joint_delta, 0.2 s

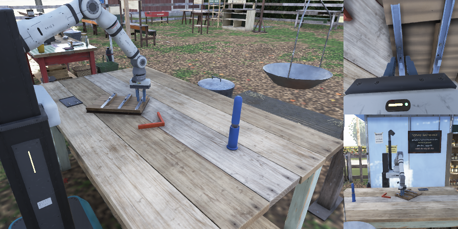R joints 83 63 81 -1 36 141, 132 -618 46, -1 0 -100, 68 73 -1, 26. Torso joints 585. Base. Camera -1024 8 578, 73 -53 -44, -59 -81 0

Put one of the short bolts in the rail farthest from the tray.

R500497501500502500500 B500500500
